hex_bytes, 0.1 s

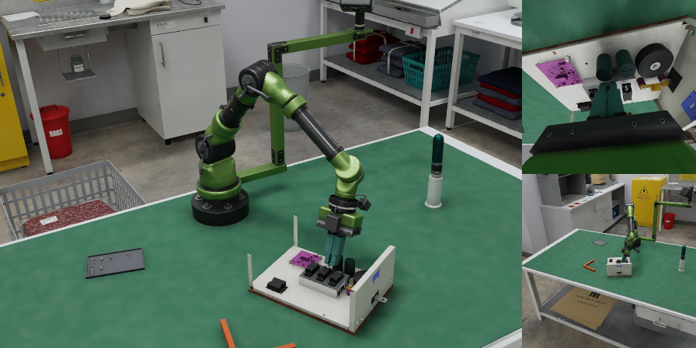R 135 837 1164, -20 94 -27, 81 0 -58, 5. Camera 905, -2 46 89, 100 4 0

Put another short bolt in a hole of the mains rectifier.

80580080C800800800F04
